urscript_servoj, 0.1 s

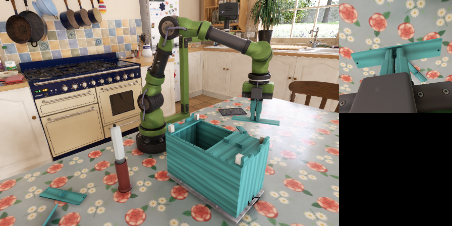R joints -19 17 15 95 -29 79 78, 360 214 195, 3 -1 -100, -90 -44 -3, 7. Camera 718 -415 500, -75 53 -39, 59 80 -5
servoj([-0.3334, 0.3053, 0.2640, 1.6607, -0.5067, 1.3833, 1.3531])
rq_move(237)

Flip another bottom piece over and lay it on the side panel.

servoj([-0.3158, 0.2276, 0.2101, 1.6904, -0.4904, 1.4275, 1.5276])
rq_move(255)
